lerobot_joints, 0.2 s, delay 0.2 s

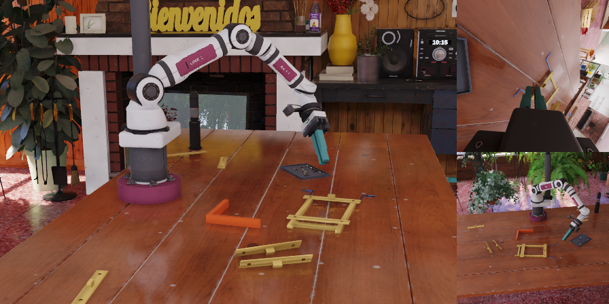R joints -39 59 73 -71 83 2, 459 154 81, 28 -65 -71, 50 -53 69, 6. Camera 556 -1611 514, -20 95 -23, 98 20 -1
{"j1.pos": -38.6, "j2.pos": 59.0, "j3.pos": 73.3, "j4.pos": -70.6, "j5.pos": 83.2, "j6.pos": 2.5, "grip.pos": 8}

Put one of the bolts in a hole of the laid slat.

{"j1.pos": -34.4, "j2.pos": 63.9, "j3.pos": 74.5, "j4.pos": -87.4, "j5.pos": 85.8, "j6.pos": -30.3, "grip.pos": 5}
